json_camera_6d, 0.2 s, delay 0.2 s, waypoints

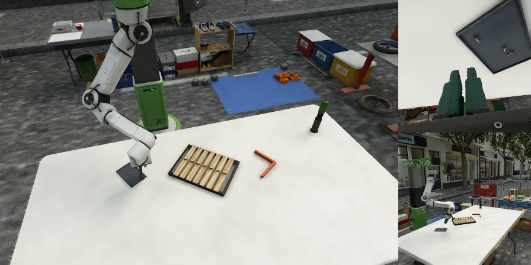R -288 164 1234, -14 35 93, -94 25 -23, 10. Base. Camera 1032, -3 -73 -68
{"arm": {"position": [-0.288, 0.164, 1.234], "rotation": [0.310, 0.905, -0.291, -0.941, 0.248, -0.231], "gripper": 0.010}, "base": [0.000, 0.000, 0.000]}

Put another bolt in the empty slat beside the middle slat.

{"arm": {"position": [-0.363, 0.184, 1.251], "rotation": [0.369, 0.925, -0.090, -0.891, 0.324, -0.317], "gripper": 0.010}, "base": [0.000, 0.000, 0.000]}
